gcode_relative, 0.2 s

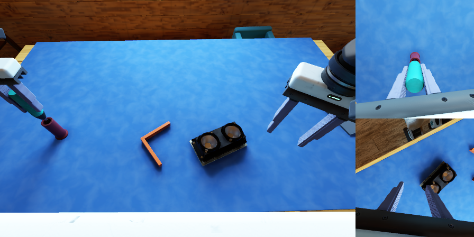R 340 -260 246, 0 0 -100, 53 85 0, 60. L 475 461 174, -1 0 -100, 3 -100 0, 33. Base. Head 0 56. Camera 141 0 604, 56 0 -83, 0 -100 0

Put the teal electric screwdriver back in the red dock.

T2 G91 G1 X-0.6 Y0.1 Z-15.9 A0.0 B0.0 C0.0 S0.4
